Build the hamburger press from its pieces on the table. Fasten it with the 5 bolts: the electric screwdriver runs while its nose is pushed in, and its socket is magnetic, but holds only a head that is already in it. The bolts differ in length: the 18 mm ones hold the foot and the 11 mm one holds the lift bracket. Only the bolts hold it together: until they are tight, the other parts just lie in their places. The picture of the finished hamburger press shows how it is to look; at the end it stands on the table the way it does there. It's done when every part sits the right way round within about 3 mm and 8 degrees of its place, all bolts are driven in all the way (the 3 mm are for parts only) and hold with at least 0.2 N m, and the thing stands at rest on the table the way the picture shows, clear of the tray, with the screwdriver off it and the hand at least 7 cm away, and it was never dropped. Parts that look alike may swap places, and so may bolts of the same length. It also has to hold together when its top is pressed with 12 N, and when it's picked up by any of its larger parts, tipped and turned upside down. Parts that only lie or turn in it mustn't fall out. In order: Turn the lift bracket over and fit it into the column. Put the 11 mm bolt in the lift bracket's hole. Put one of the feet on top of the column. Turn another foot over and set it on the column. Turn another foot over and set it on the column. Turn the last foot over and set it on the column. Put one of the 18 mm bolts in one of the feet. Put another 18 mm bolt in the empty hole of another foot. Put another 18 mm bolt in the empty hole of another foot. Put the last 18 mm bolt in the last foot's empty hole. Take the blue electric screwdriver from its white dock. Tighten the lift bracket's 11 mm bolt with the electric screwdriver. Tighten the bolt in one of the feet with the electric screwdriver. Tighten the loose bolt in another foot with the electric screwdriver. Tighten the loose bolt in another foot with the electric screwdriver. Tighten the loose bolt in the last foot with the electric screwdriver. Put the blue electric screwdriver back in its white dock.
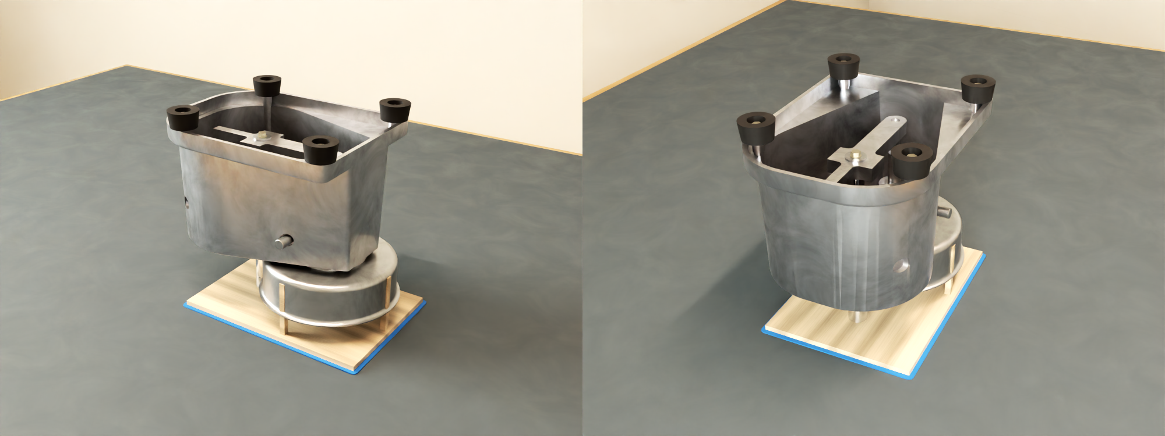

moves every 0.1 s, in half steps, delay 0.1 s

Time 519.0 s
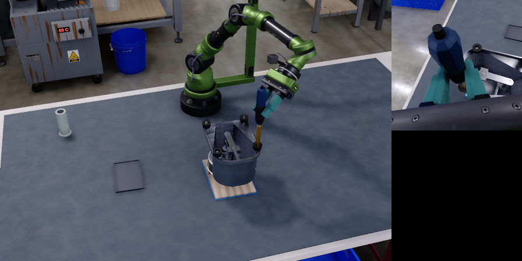C538 R543720547440563450436500577027e537686643

hold
hold
hold
hold
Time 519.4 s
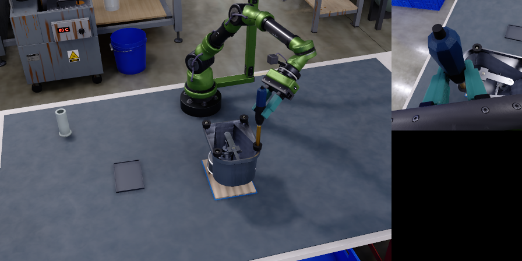C538 R543720547440563450436500577027e537686643

hold
hold
R500510500
R500512500
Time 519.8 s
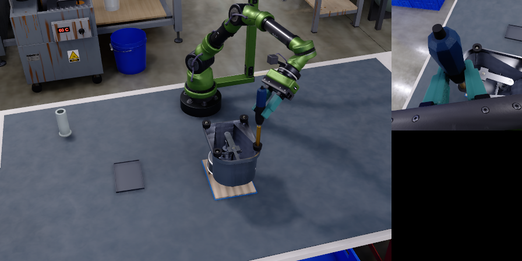C538 R543720547440563450436500577027e537686643

hold
R500512500
hold
R500512500
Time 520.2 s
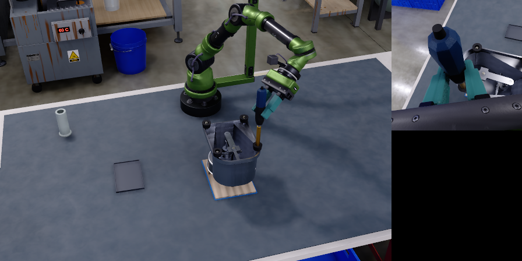C538 R543721547440563450436500577027e537686643

hold
hold
R500512500
hold
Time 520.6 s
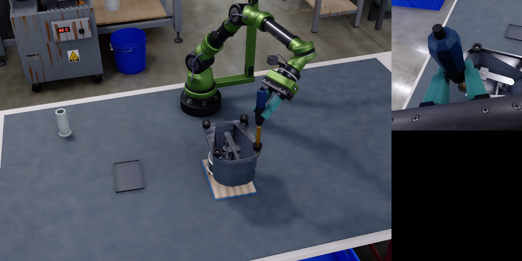C538 R543721548440563450436500577027e537686643

hold
R500512500
hold
R500512500
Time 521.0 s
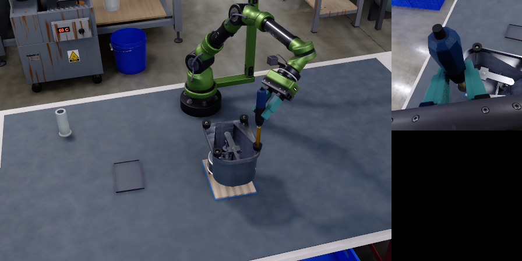C538 R543721547440563450436500577027e537686643

hold
hold
hold
hold
